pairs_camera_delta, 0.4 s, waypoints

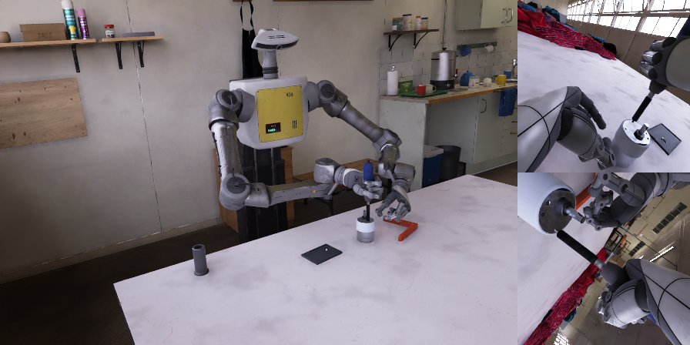R 375 77 1267, 15 36 -92, 99 -1 16, 0, tips 22 64 115, 22 42 72, 6 41 72, -10 34 69. L 437 160 1417, -73 68 -8, -34 -26 91, 6, tips 17 -34 122, 19 -67 124, 7 -47 80, -11 -44 71. Base. Camera 1427, -7 -95 -29

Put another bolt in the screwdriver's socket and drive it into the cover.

R: position x=+1 y=+2 z=-1 rotation rx=+0.3 ry=-0.1 rz=+0.1 thumb thumb_x=+1 thumb_y=+7 thumb_z=-5 index index_x=+1 index_y=+5 index_z=-11 middle middle_x=-1 middle_y=+8 middle_z=-10 ring ring_x=-1 ring_y=+12 ring_z=-12 | L: position x=+0 y=+0 z=+0 grip=-1 thumb thumb_x=+0 thumb_y=-1 thumb_z=+0 index index_x=+0 index_y=+0 index_z=+0 middle middle_x=+0 middle_y=+0 middle_z=-1 ring ring_x=+0 ring_y=+0 ring_z=+0 | base forward=+0 left=+0 turn_left=+0.0
